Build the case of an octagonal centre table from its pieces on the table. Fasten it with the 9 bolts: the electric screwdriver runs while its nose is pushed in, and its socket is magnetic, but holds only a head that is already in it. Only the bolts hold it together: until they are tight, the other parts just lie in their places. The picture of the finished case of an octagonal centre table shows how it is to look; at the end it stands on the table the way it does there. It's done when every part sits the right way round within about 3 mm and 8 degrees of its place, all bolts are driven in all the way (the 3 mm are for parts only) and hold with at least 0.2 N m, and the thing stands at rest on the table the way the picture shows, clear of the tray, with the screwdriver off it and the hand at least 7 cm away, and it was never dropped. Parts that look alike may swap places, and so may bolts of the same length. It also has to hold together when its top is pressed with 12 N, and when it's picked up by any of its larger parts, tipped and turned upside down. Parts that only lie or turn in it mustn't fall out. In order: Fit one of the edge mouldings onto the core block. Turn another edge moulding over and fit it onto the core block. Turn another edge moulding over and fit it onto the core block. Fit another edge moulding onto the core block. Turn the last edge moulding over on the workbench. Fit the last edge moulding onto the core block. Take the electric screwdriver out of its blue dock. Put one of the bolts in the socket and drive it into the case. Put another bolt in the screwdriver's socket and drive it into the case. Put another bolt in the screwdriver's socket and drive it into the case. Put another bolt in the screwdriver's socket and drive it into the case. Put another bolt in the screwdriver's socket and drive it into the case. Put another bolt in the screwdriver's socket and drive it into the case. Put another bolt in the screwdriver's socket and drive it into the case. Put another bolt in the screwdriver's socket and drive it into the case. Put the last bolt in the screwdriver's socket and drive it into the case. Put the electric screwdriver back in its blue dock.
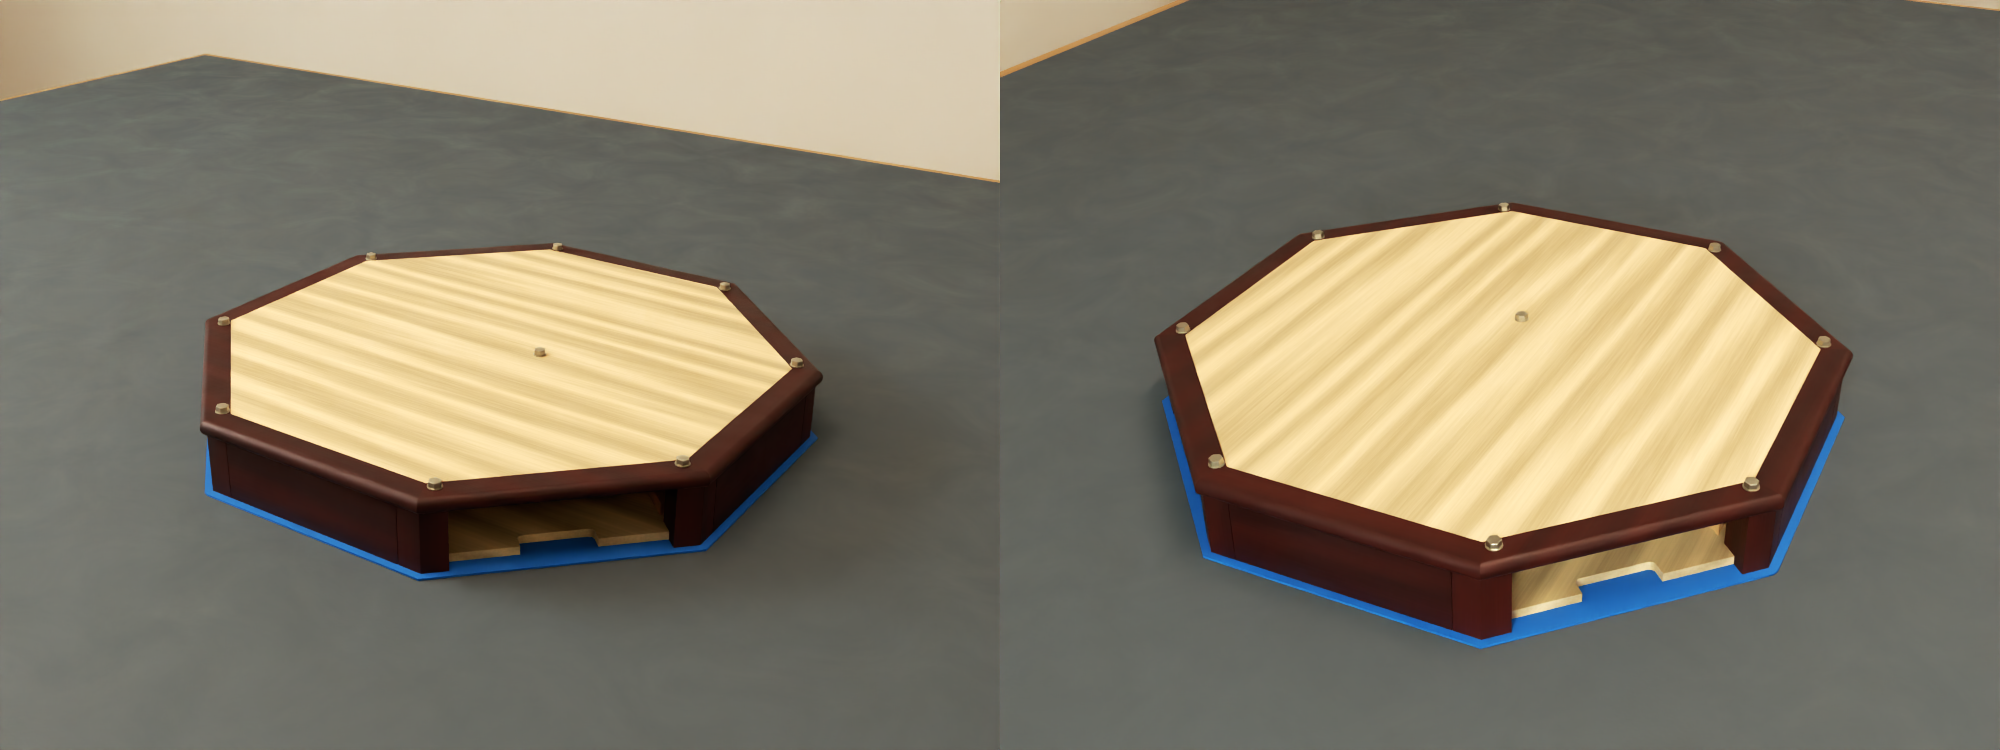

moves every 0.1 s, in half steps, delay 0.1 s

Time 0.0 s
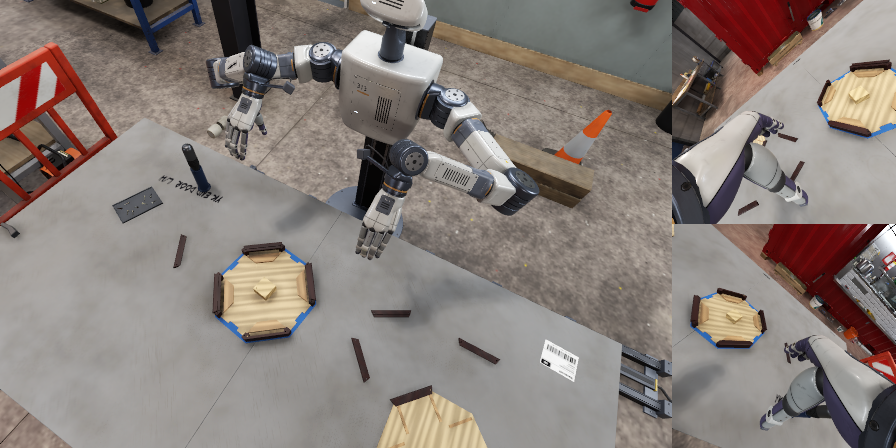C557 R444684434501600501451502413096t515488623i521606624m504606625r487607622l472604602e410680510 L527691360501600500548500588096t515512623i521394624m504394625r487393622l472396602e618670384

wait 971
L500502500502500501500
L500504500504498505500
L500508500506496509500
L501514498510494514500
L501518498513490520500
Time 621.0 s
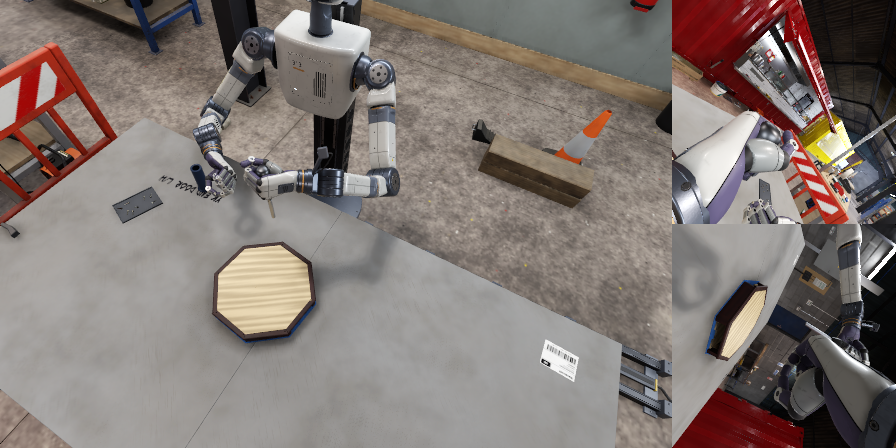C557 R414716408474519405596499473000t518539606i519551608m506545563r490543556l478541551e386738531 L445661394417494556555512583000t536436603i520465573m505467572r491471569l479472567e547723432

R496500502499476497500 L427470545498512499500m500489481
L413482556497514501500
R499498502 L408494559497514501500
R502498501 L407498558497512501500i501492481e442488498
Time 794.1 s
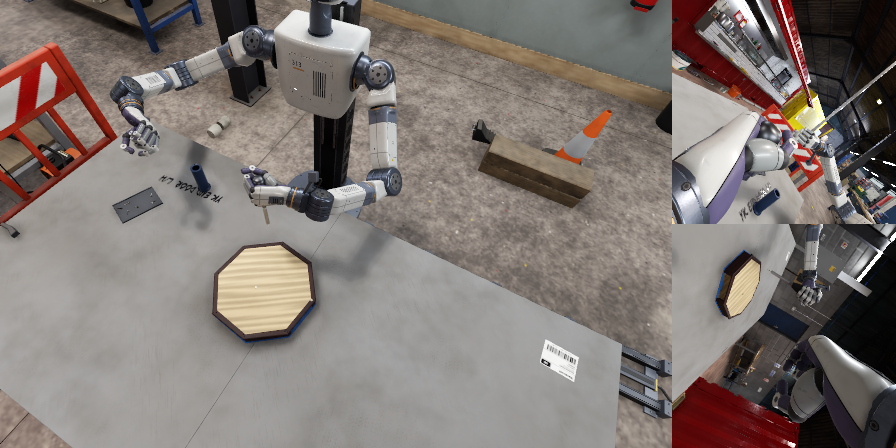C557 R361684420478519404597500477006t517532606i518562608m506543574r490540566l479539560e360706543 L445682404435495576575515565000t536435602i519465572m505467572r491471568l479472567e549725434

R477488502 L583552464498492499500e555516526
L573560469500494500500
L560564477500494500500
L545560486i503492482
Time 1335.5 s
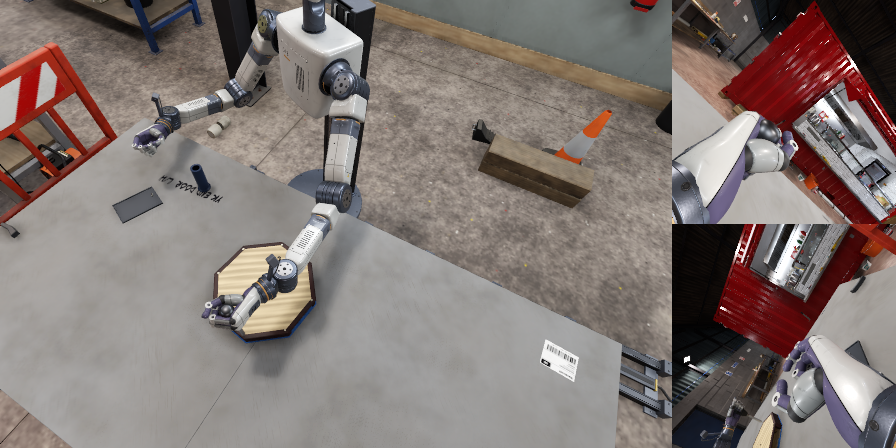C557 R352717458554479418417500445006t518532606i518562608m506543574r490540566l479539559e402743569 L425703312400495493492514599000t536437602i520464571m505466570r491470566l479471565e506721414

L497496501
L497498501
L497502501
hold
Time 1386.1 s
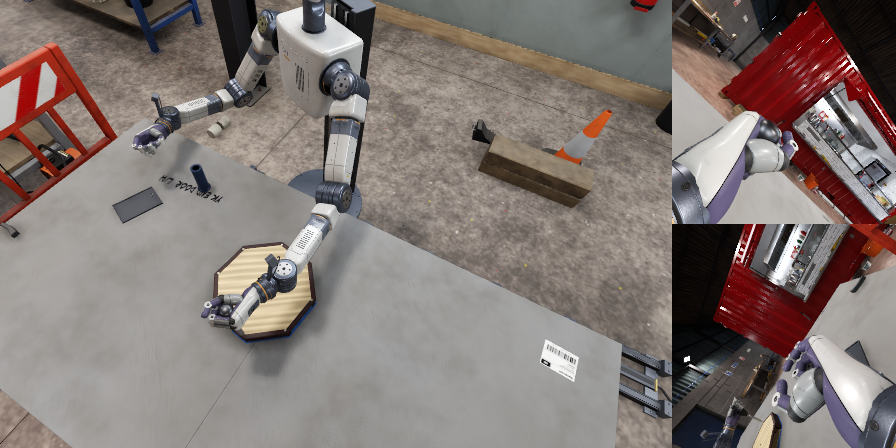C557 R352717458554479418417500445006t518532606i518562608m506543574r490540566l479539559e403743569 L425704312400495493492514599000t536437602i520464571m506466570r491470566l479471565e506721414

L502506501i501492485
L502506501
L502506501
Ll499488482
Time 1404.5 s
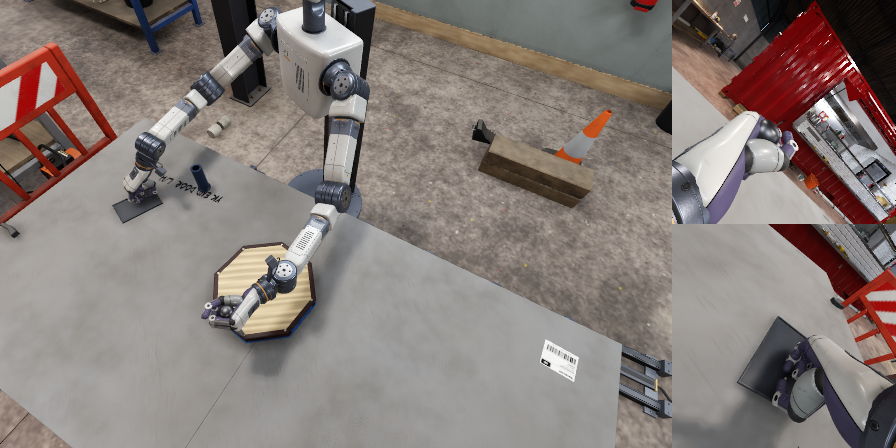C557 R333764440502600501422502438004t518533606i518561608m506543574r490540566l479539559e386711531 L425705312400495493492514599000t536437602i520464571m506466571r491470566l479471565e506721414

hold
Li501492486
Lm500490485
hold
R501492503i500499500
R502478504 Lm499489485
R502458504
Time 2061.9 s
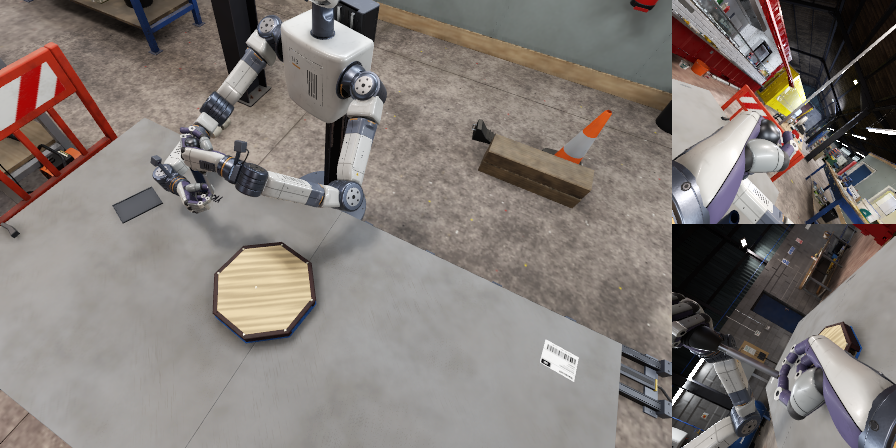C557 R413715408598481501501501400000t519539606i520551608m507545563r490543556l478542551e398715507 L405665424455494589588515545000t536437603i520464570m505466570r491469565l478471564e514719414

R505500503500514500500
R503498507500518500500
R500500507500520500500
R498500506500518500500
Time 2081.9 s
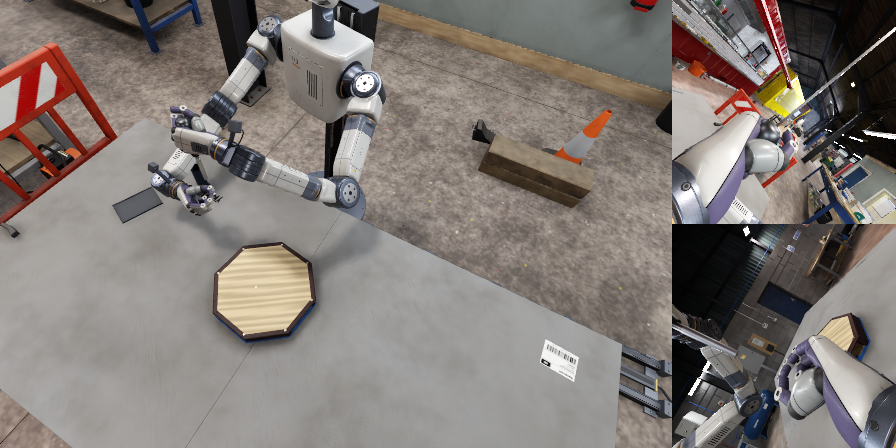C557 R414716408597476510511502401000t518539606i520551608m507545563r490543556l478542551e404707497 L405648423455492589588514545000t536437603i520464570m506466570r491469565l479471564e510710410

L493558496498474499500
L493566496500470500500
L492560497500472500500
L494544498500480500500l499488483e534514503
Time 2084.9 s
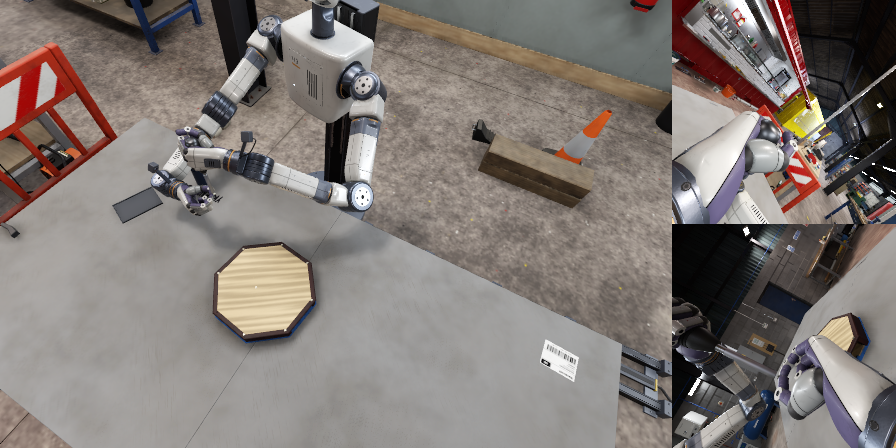C557 R414716408597476510511502401000t518539606i520551608m507545563r490543556l478542551e404707497 L402664422435492575574514566000t536437603i520464570m505466570r491469565l479471564e522717412

hold
Ll499489483
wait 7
Lm500488489
hold
hold
hold
hold
Li502492487
hold
hold
Ll500488483
hold
hold
Li501492487
hold
hold
Lm500489488
hold
hold
hold
Li500492486
hold
hold
Ll499488483
Lm500488489
hold
hold
hold
hold
hold
hold
Li501492487
hold
hold
hold
Lr498489489
hold
hold
L502488501
L503470499
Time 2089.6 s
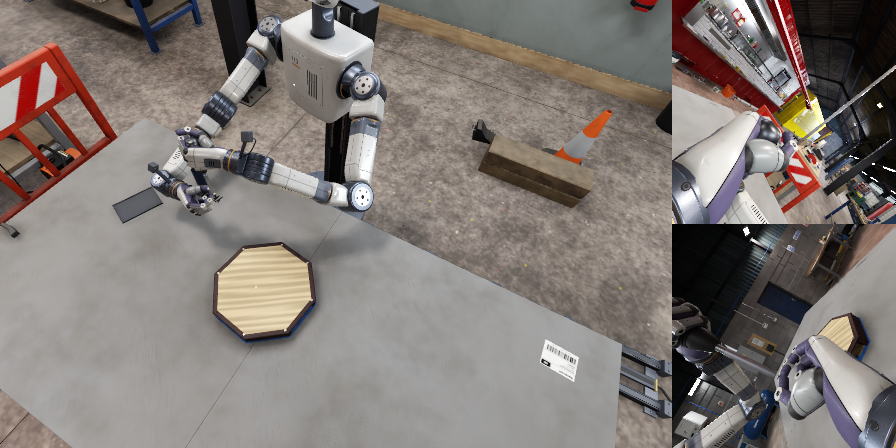C557 R414716408597476510511502401000t518539606i520551608m507545563r490543556l478542551e404707497 L402664422435492575574514566000t536437603i520464570m506466570r491470565l479471564e522717412

L513450487m499488489r499489489
L531438468
L552442446
L568466432
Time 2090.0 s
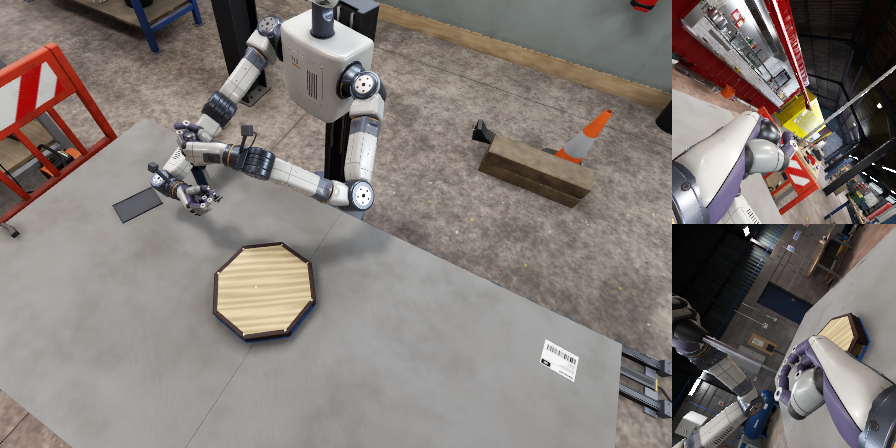C557 R414716408597476510511502401000t518539606i520551608m507545563r490543556l478542551e404707497 L404656419435492575574514566000t536437603i520464570m505466570r491469565l479471564e522713409

L578488425
L584496419
L584496419
L583496421
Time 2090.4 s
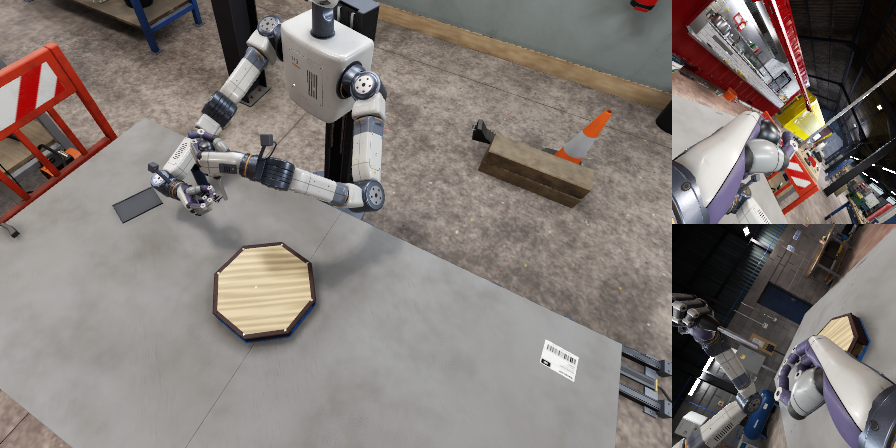C557 R414716408597476510511502401000t518539606i520551608m507545563r490543556l478542551e404707497 L419651404434493575574514566000t536437603i520464570m505466570r491469565l479471564e531712408

L580506426i501492486m500488489
L574524431
L560540441e532512509
L540544461
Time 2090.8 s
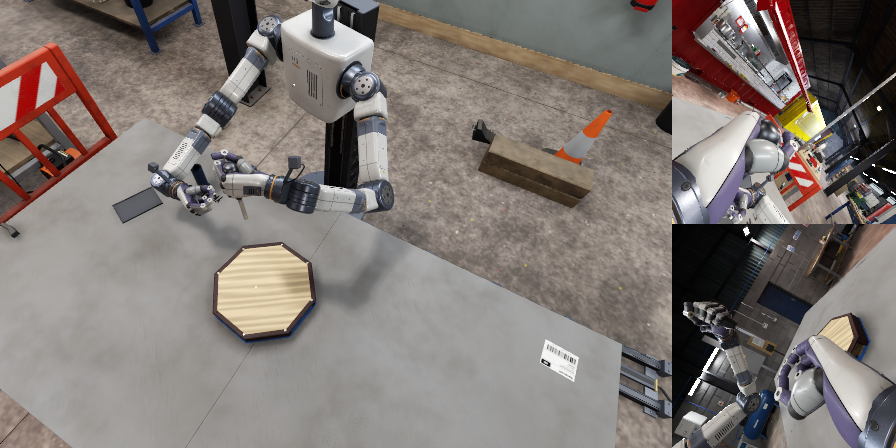C557 R414716408597476510511502401000t518539606i520551608m507545563r490543556l478542551e404707497 L435653389434493575574514566000t536437603i520464570m505466570r491469565l479471564e538712408

R500500500 L521534478r499489489
L509520494
hold
hold
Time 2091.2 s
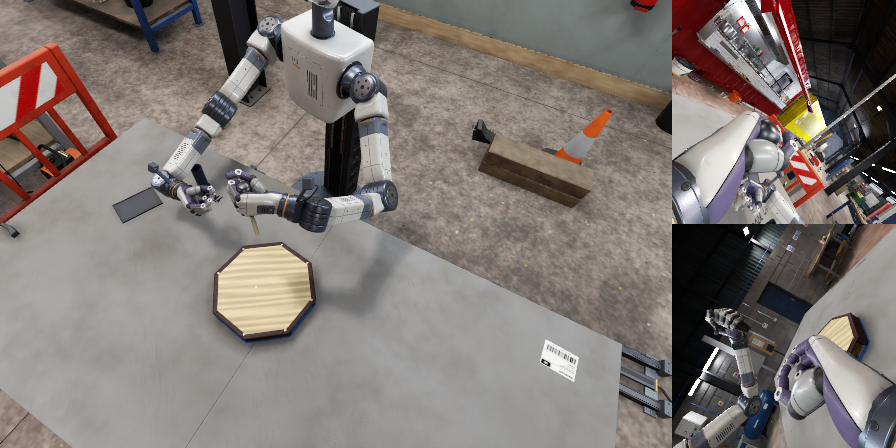C557 R414716408597476510511502401000t518539606i520551608m507545563r490543556l478542551e404706496 L441660383434492575574514566000t536437603i520464570m505466570r491469565l479471564e542715410

L499498502
hold
hold
hold
hold
Lm500488489
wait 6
R499502502501500503500
R500512512501502517500
R503522521500502529500
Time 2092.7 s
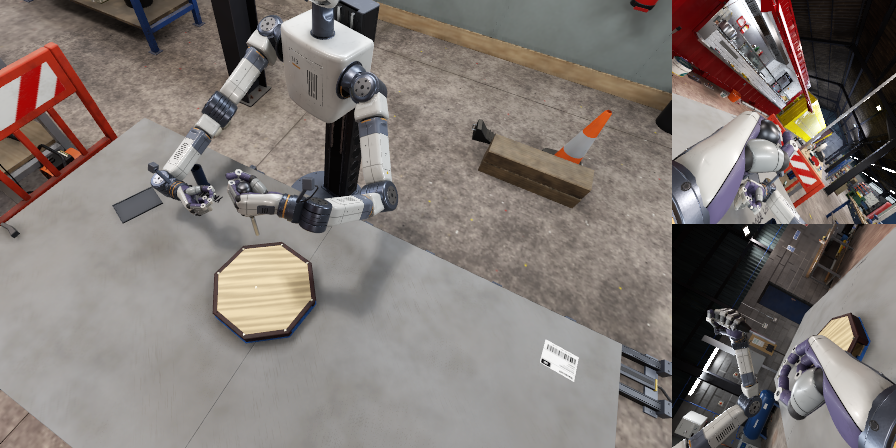C557 R414716408597477510511502401000t518539606i520551608m507545563r490543556l478542551e404706496 L441660383435492575574514566000t536437603i520464570m505466570r491469565l479471564e542715410

R502528530499502538500
R504528531498502539500e451518561
R503530528499502542500
R506532528500502540500 Ll499489483
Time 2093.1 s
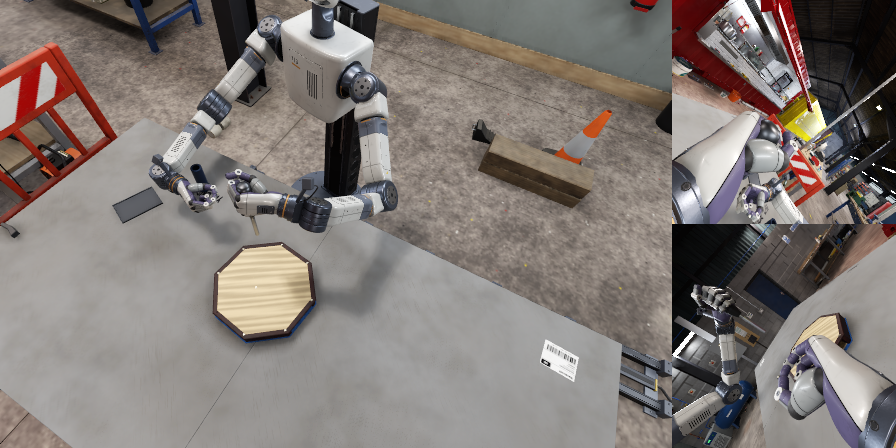C557 R415721412600500509509504400000t518539606i520551608m507545563r490543556l478542551e395713508 L441660383435493575574514566000t536437603i520464570m505466570r491469565l479471564e542715410

R506530528500502540500
R507530529498504539500
R506528528497502541500
R506530528499502542500
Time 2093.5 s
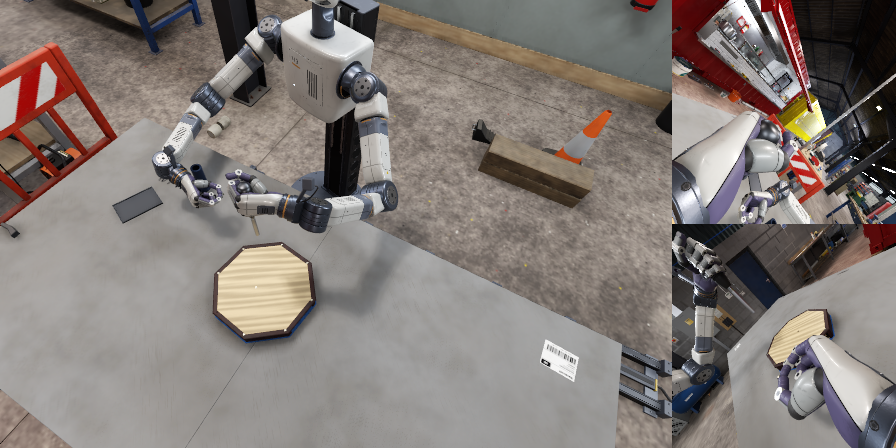C557 R416728418596527507506505400000t518539606i520551608m507545563r490543556l478542551e387714519 L441660383435492575574514566000t536437603i520464570m505466570r491469565l478471564e542715410

R504528527499502542500
R506530528500502540500
R507532526500502540500
R509532527499502542500e471474534
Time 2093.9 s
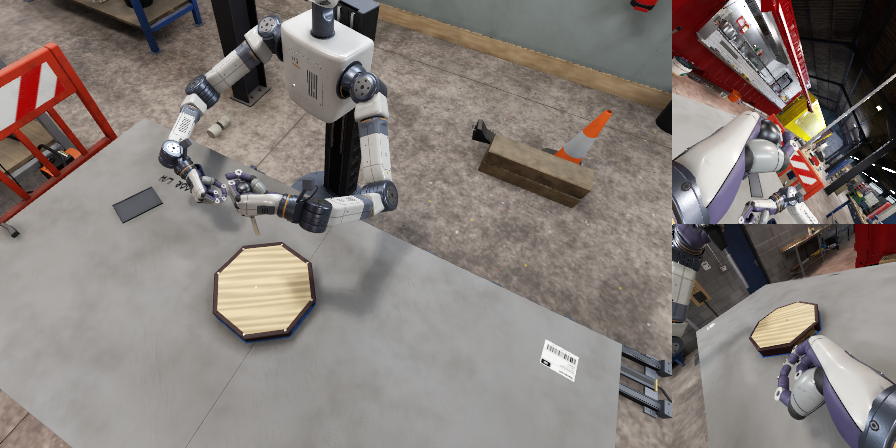C557 R417735423585553505503506400000t518539606i520551608m507545563r490543556l478542551e381711527 L441660383435492575574514566000t536437603i520464570m505466570r491469565l478471564e542715410

R509530527497502541500
R507530529497502541500 Lm501489488
R510532528500502540500
R510532528500502540500
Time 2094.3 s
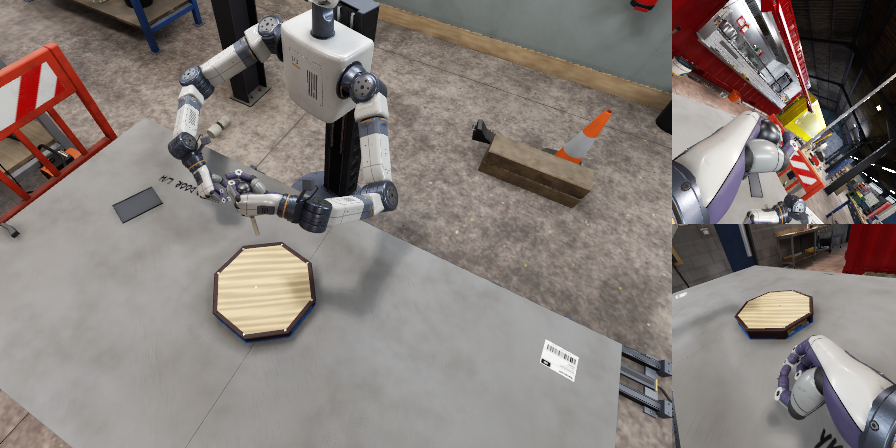C557 R417743428567575503500505400000t518539606i520551608m507545563r490543556l478542551e376707533 L441660383435492575574514566000t536437603i520464570m506466570r491469565l478471564e542715410

R511532527500502540500
R510534525499502542500 Lm500488489
R511536524499502542500
R509540523498502539500
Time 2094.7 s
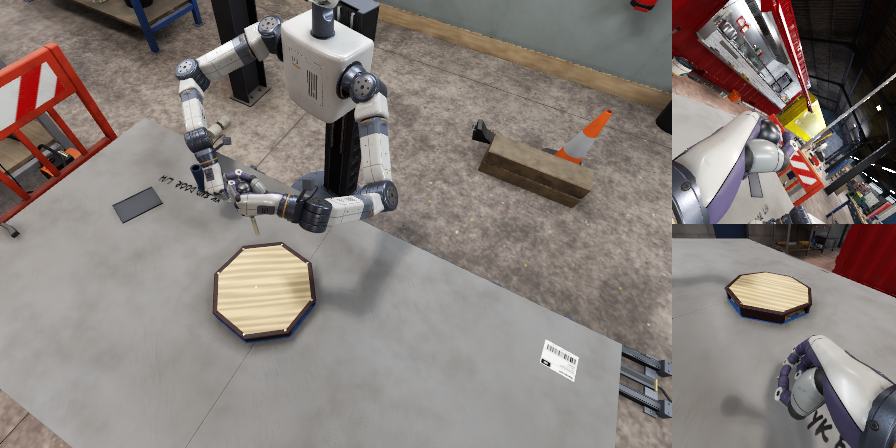C557 R419750433543590502497504400000t518539606i520551608m507545563r490543556l478542551e373702536 L441660383435492575574514566000t536437603i520464570m506466569r491470565l478471564e542715410

R508548520499502535500 Ll500488483
R507554514500502529500e507512493 Lm499488489
R504552508501502517500
R502540504
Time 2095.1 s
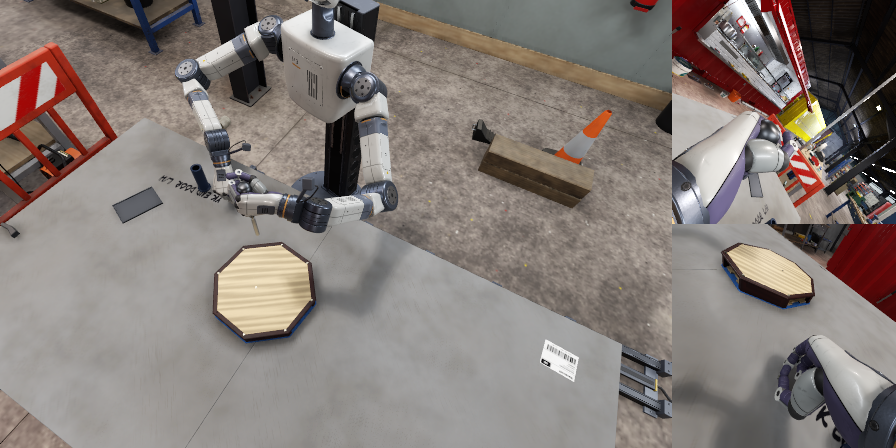C557 R420759437520598501495502400000t518539606i520551608m507545563r490543556l478542551e374703536 L441660383435492575574514566000t536437603i520464570m506466570r491469565l479471564e542715410

R501524503499500502500
R499508502
hold
hold
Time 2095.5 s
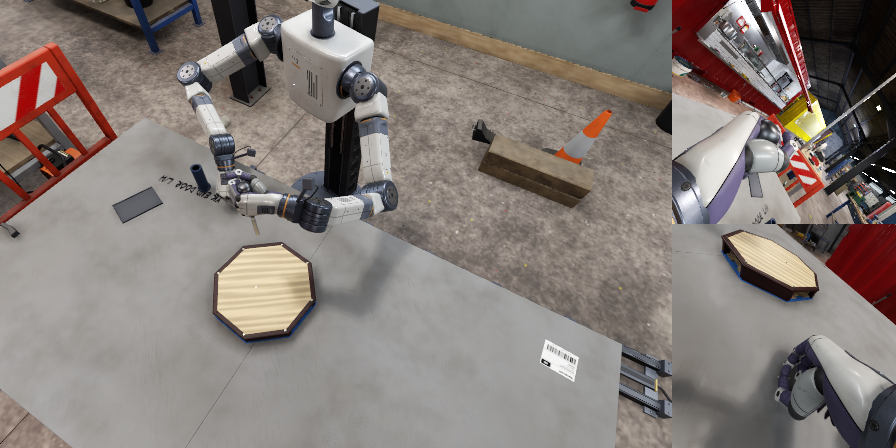C557 R420764437517598500494501400000t518539606i520551608m507545563r490543556l478542551e375705535 L441660383435492575574514566000t536437603i520464570m505466570r491469565l479471564e542715410

hold
Ri500496498
hold
hold
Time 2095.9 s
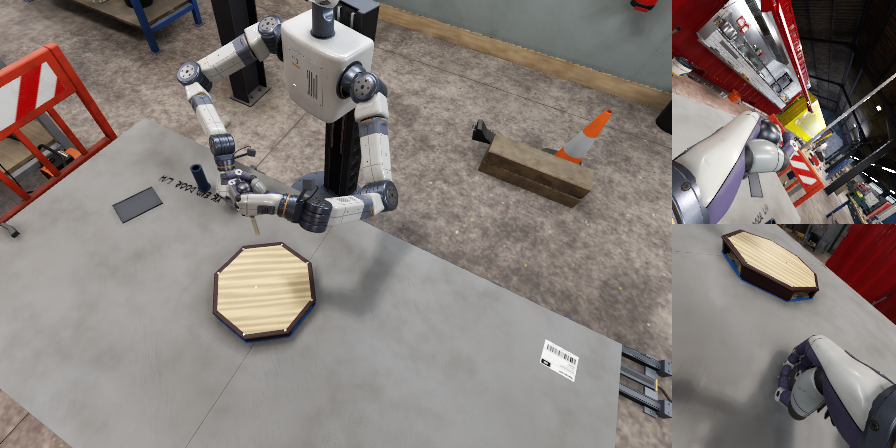C557 R420764437517598500494501400000t518539606i519551607m507545563r490543556l478542551e375705535 L441660383435492575574514566000t536437603i520464570m505466570r491469565l479471564e542715410

Rt501504498i501497499 Lm500488489
Rt500501500i500499500 Ll499488483
Rt500499500i500501500
Rt500496500i499503500
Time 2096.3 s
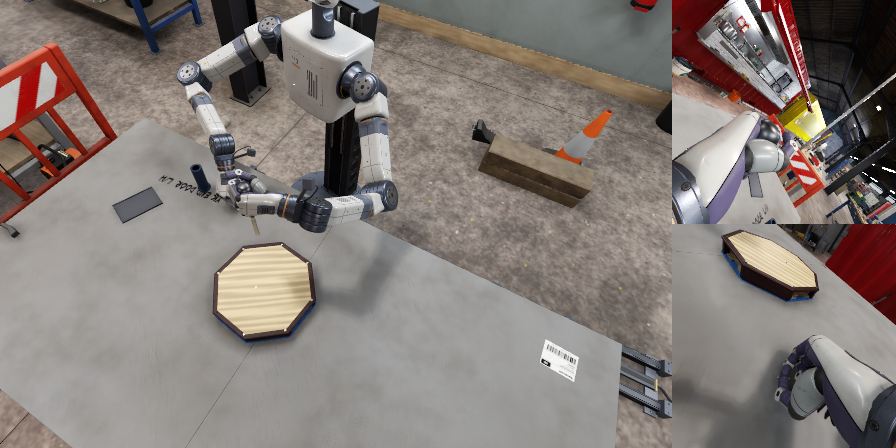C557 R420764437517598500494501400000t518539606i519551607m507545563r490543556l478542551e375705535 L441660383435492575574514566000t536437603i520464570m505466570r491469565l479471564e542715410

Rt500494501i499505500
Rt500491501i499510500m500499505r500498503l501498502
Rt500497500i499507500m500498507r500497504l501497504
Rm499498507r500498506l500499504
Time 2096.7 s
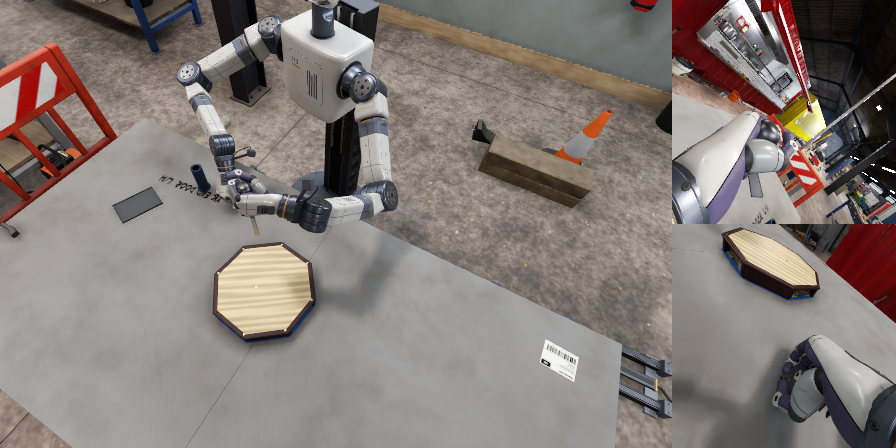C557 R420765438517598501494502400005t518532606i518559607m507544566r490542558l479541552e375705536 L441660383435492575574514566000t536437603i520464570m505466570r491469565l479471564e542715410

Rt500502500m499500506l500499503
R500500500r500500502
R500498500r500500502l500500502
R500486500m500501502r500500502l500500502
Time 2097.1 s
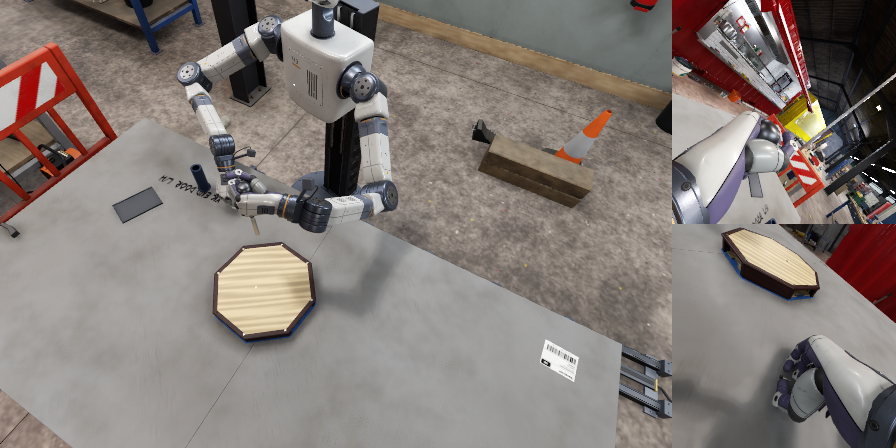C557 R420765438517598501494502400004t518533606i518561607m506543573r490540562l479539556e375705536 L441660383435492575574514566000t536437603i520464570m505466570r491469565l479471564e542715410

R500472500r500500502
R499460502r500500502l500500502
R499454502r500500502
R499458502
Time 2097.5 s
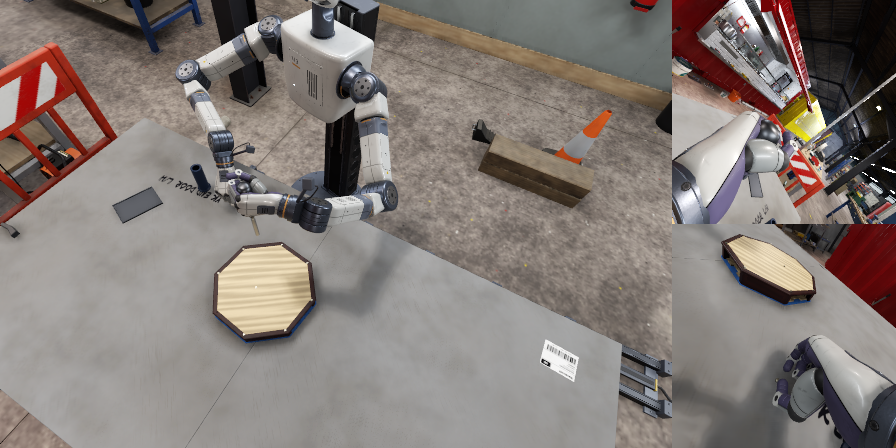C557 R419759438517598501494502400004t518533606i518561607m506544574r490540565l478539558e374703536 L441660383435492575574514566000t536437603i520464570m505466570r491469565l479471564e542715410

R500466500
R500482500 Li501492487
R500492500
hold
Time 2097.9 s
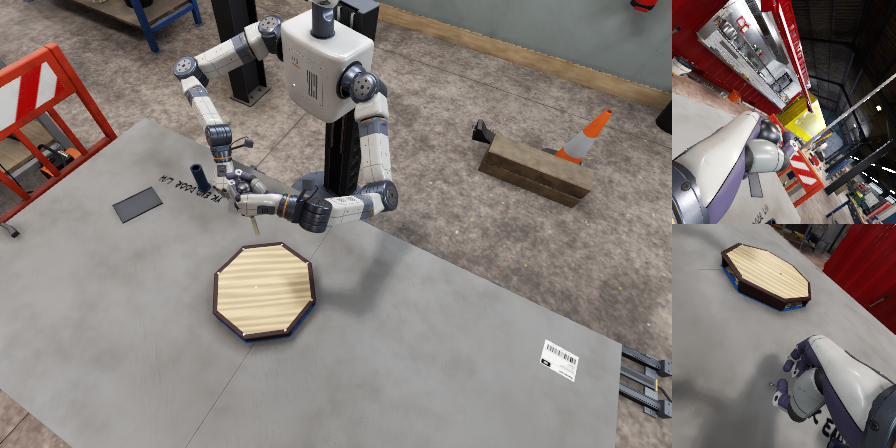C557 R419753438517599501494502400004t518533606i518561607m506544574r490540566l478539559e373700536 L441660383435492575574514566000t536437603i520464570m505466570r491469565l479471564e542715410

hold
R500500500
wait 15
Lr500489489
hold
hold
Lr499489489
hold
hold
hold
hold
hold
Lr498489489
hold
hold
hold
hold
hold
hold
hold
hold
hold
Lr499489489
Li501492486
hold
hold
hold
hold
Ll498489484
hold
hold
hold
Ll500488484
Lm500488490
hold
hold
hold
Lm500488489
hold
Ll499489483
hold
hold
hold
hold
hold
Ll500488483
hold
hold
hold
hold
hold
hold
hold
hold
hold
hold
hold
hold
hold
Lm500489488
hold
hold
hold
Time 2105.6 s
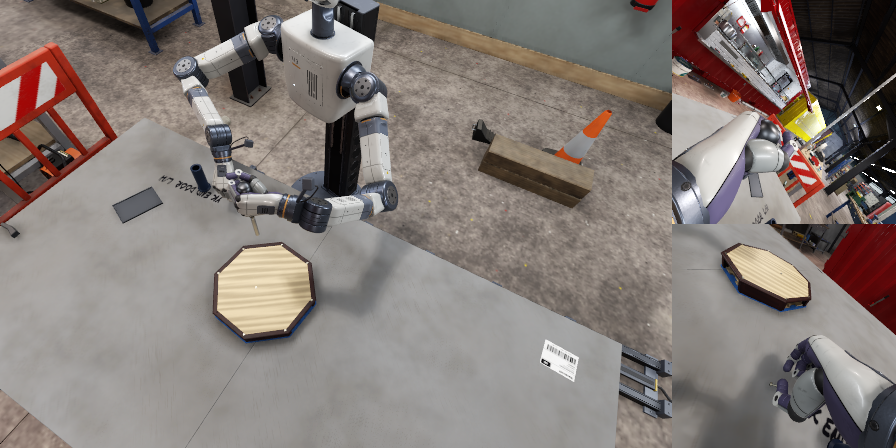C557 R419753438517598501494502400004t518533606i518561607m506544574r490540566l478539559e373700536 L441660383435492575574514566000t536437603i520464570m505466570r491469565l479471564e542715410

hold
hold
hold
Ll499489483
hold
hold
Lm499488489
hold
hold
Lm500488489
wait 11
Lm500488489
hold
hold
hold
Ll500488482
hold
hold
hold
hold
Ll500488483
Li501492487
hold
hold
R500498500500498500500 L498498503
R501490498500490500500 L488498514
R499484497500482500500 L475498527l499488483
R499488497501472498500 L460500539
R499498497501466498500e497478491 L450500546
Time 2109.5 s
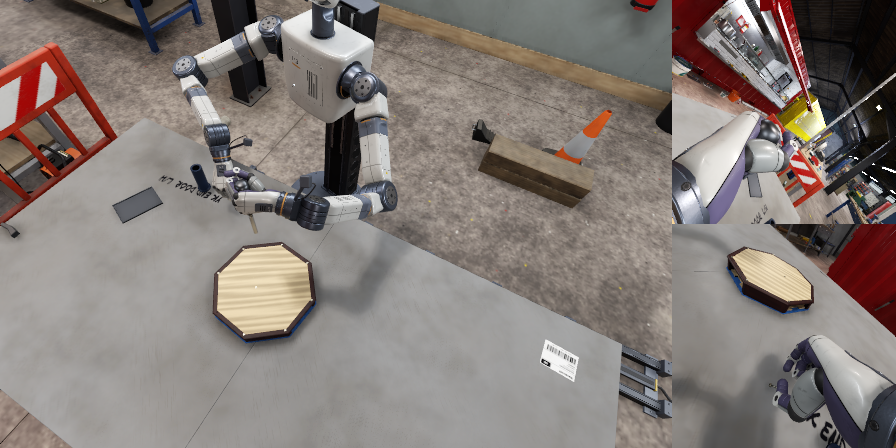C557 R419752437517598502500502400004t518533606i518561607m506544574r490540566l478539559e372699535 L439660386435492575574514566000t536437603i520464570m505466570r491469565l479471564e541716410

R499506497501462498500 L446500553
R499508497500462500500 L450498551
R501510498500462500500 L461498541
R501508498500462500500 L472498527
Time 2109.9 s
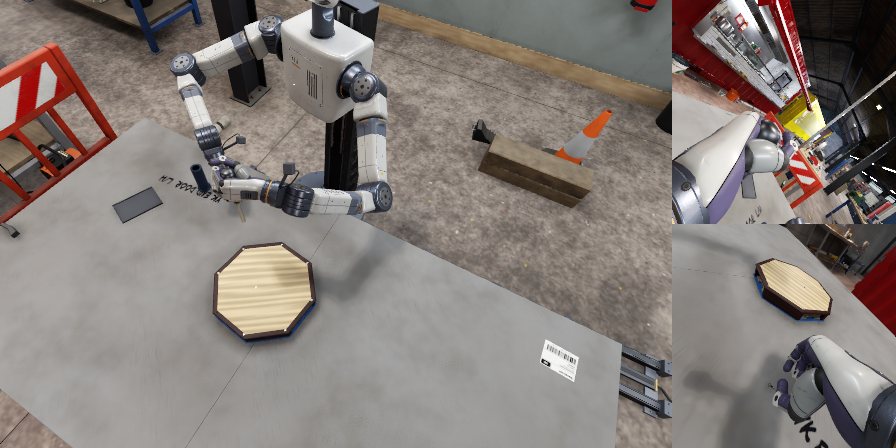C557 R419752437517598507525503403004t518533606i518561607m506544574r490540566l478539559e372696533 L429660395435492575574514566000t536437603i520464570m505466570r491469565l479471564e537717411

R501508498501460498500 L486498515
R502508497501460498500
R501510496501462498500
R502510497500462500500
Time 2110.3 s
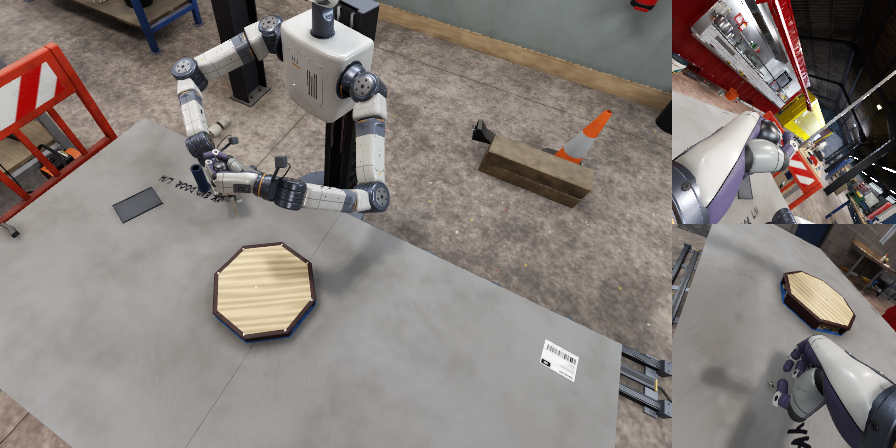C557 R419754437515598512550503413004t518533606i518561607m506544574r490540566l478539559e374698529 L425660399435492575574514566000t536437603i520464570m505466570r491469565l479471564e535717411

R502510497498462499500
R502512497499462497500 L502498501
R499512497501462498500
R499512497500462500500e522502462
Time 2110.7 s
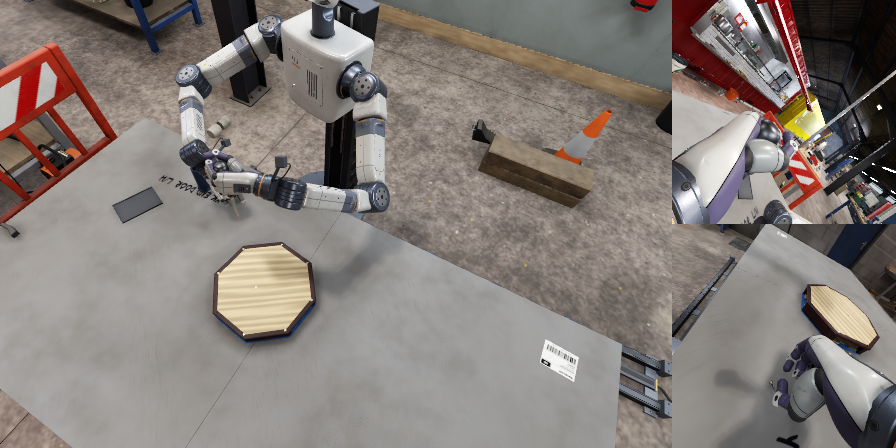C557 R420756436513598515571502429004t518533606i518561607m506544574r490540566l478539559e378701523 L425660399435492575574514566000t536437603i520464570m505466570r491469565l479471564e535717411

R501516498500462500500
R501522498500464500500
R501530498503472499500
R500532500502482501500
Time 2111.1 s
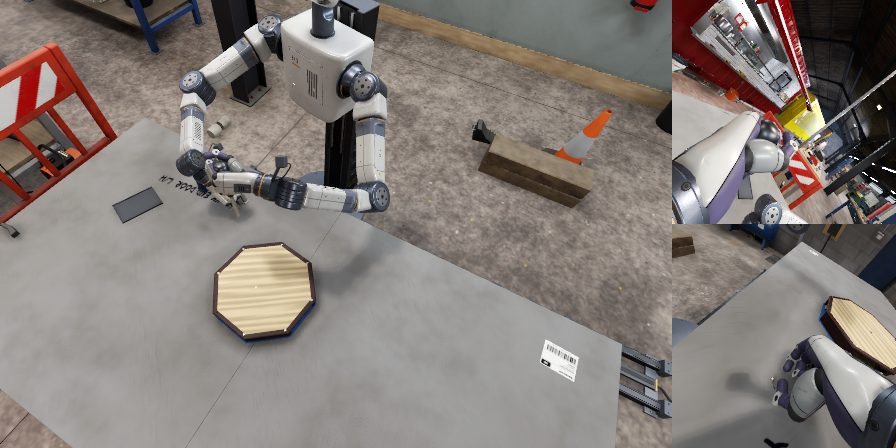C557 R420760435509598518586501449004t518533606i518561607m506544574r490540566l478539559e383702516 L425660399435492575574514566000t536437603i520464570m505466570r491469565l479471564e535717411

R500522500
Li500492486
R500500500500500500500
hold
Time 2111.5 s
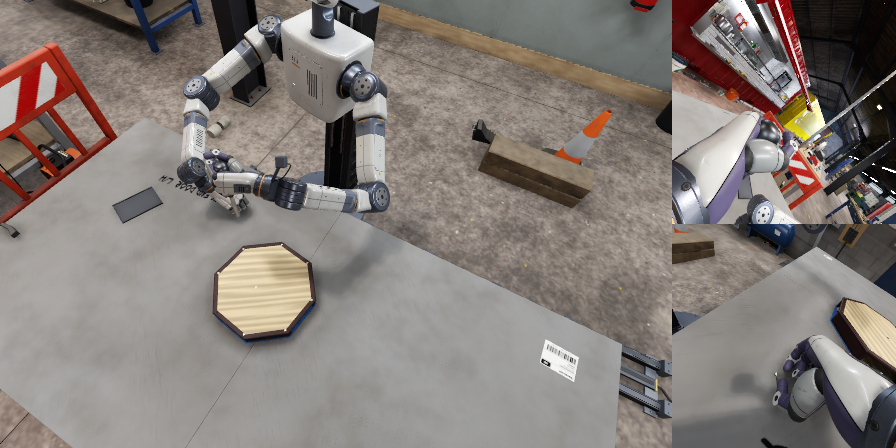C557 R420764435507598520590502457004t518533606i518561607m506544574r490540566l478539559e386704513 L425660399435492575574514566000t536437603i520464570m505466570r491469565l479471564e535717411

hold
hold
Lr500489489
hold
hold
Li501492486m500488490
hold
Lr499489489
Ll499488484
hold
Lm500488489r498489489
hold
hold
hold
hold
hold
hold
hold
Ll499489483
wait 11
Lr499489490
hold
Li501492487
hold
hold
Lm499489489r499489489
hold
hold
hold
hold
Ll500488483
hold
hold
hold
hold
Lm500488489
hold
hold
hold
R499492502500504500500
R499480502500512500500
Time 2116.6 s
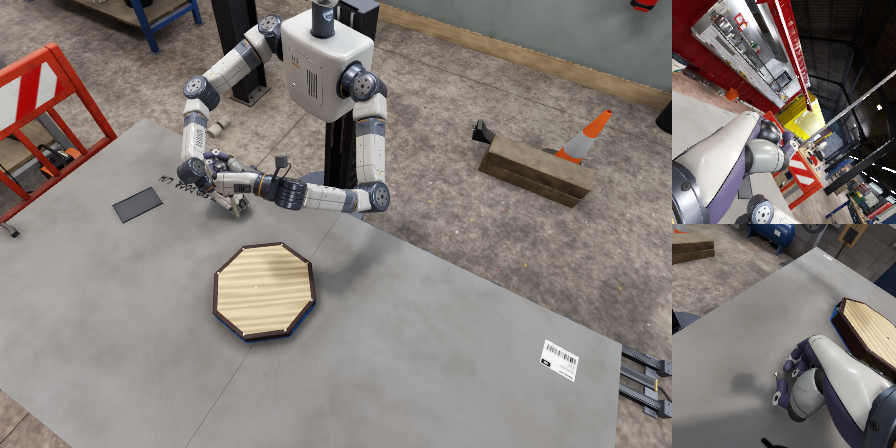C557 R420764435507598520590502456004t518533606i518561607m506544574r490540566l478539559e386704513 L425660399435492575574514566000t536437603i520464570m505466570r491469565l479471564e535717411

R496478502500522500500
R497484505498530499500
R497490505498536499500e472494539 Li502492486
R498494503500538500500
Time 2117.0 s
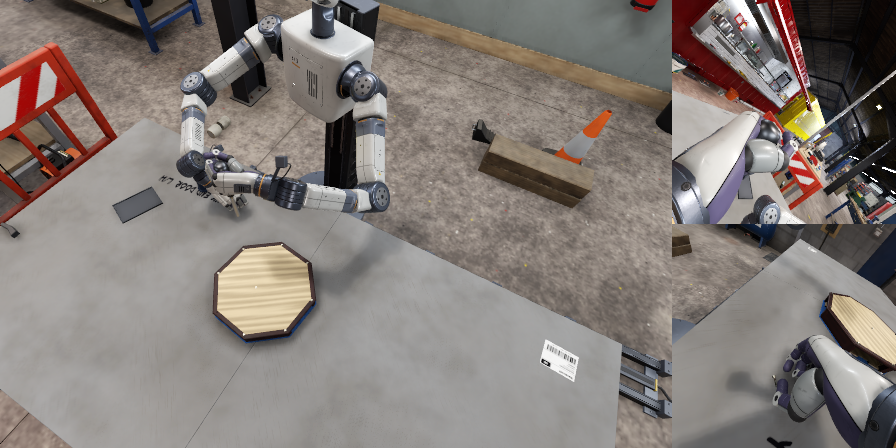C557 R419761436511598518582502443004t518533606i518561607m506544574r490540566l478539559e383703517 L425660399435492575574514566000t536437603i520464570m505466570r491469565l479471564e535717411

R496494502500540500500
R498496503500540500500 Lm500489489
R497496505500538500500 Li501492486
R498498506500538500500
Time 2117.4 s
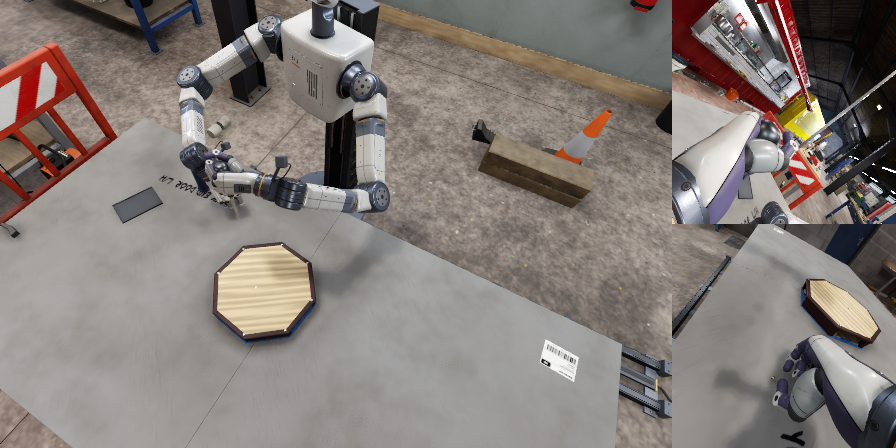C557 R419759436515598515564502423004t518533606i518561607m506544574r490540566l478539559e378702525 L425660399435492575574514566000t536437603i520464570m505466570r491469565l479471564e535717411

R497498505500540500500e480484530
R497498505500540500500 Ll499489483
R497498505500538500500
R498498506500538500500
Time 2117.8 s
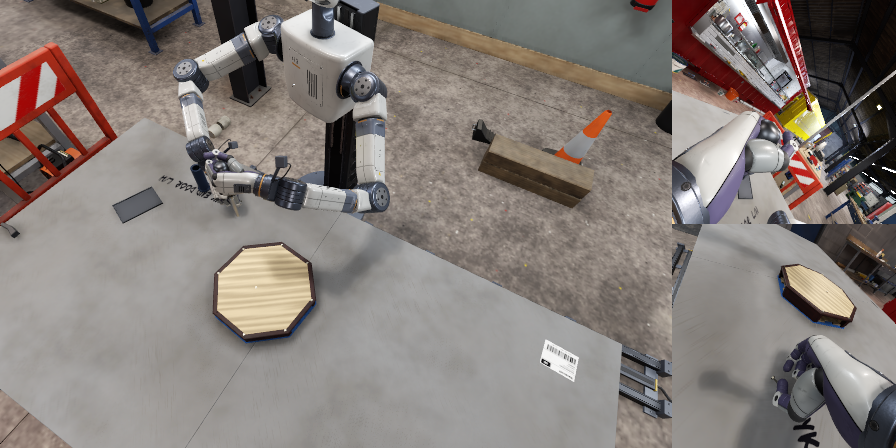C557 R418759437518598511541502409004t518533606i518561607m506544574r490540566l478539559e374699530 L425660399435492575574514566000t536437603i520464570m505466570r491469565l479471564e535717411

R497500505500538500500 Lr499490488
R499506504500538500500
R499516502500528500500
R502528501
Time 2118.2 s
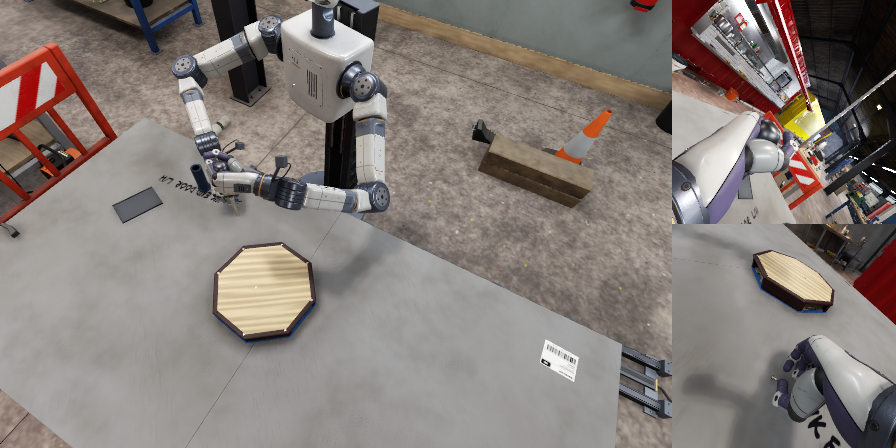C557 R418760438520598506516502401004t518533606i518561607m506544574r490540566l478539559e372698534 L425660399435492575574514566000t536437603i520464570m505466570r491470565l478471564e535717411

R502526501500504500500 Lr499489489
Li500492486
hold
hold
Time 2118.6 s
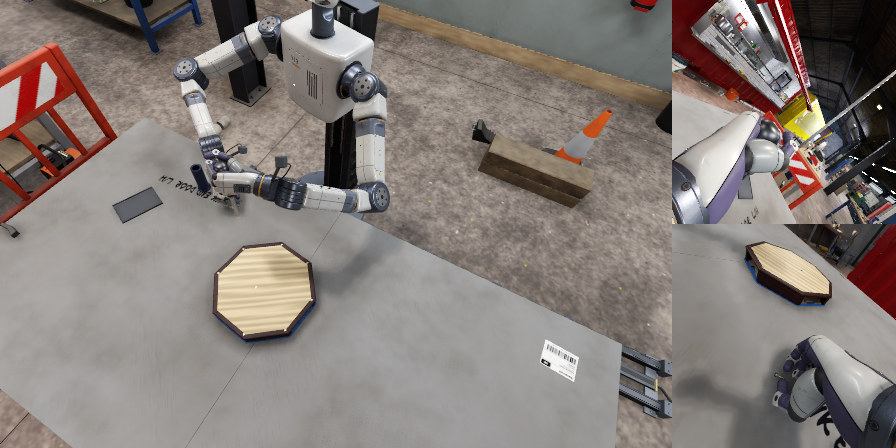C557 R418764438520598505513502401004t518533606i518561607m506544574r490540566l478539559e373701535 L425660399435492575574514566000t536437603i520464570m505466570r491470565l478471564e535717411

hold
hold
hold
Lm500488489
hold
hold
Li501492486
hold
hold
Ll500488483
hold
Lr499489490
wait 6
R500500500
R500502500
R500506500e498496499
R500508500
R500506500
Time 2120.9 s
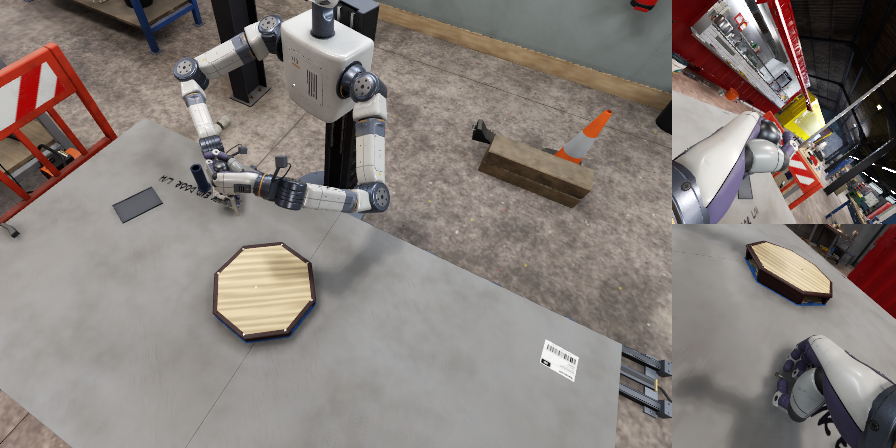C557 R418765438520598505513502401004t518533606i518561607m506544574r490540566l478539559e373700535 L425660399435492575574514566000t536437603i520464570m506466570r491469565l479471564e535717411

hold
R499502502 Li501492487
Lr498489489
hold
Ri500499500 Ll499489483
Rt500503499i500497499m500500498r500500498l501500499
Rt500504498i501496498m500500497r500500497l501500497
Rm500500497r500500497
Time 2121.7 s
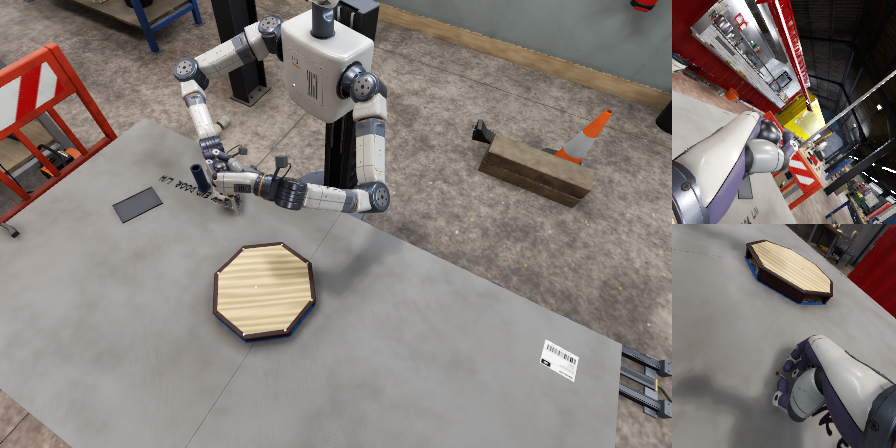C557 R418765438520598505513502401003t518534606i518561607m506544574r490540566l479539559e373700534 L425660399435492575574514566000t536437603i520464570m506466570r491469565l478471564e535717411

Ri500497499m500500497r500500497l501500498 Lr499489489
Rt500501500m500500497r500500497l500500498
Rt500501500m500500497r500500497l500500498
Rt500502500i500498500m500500497r500500497l500500498
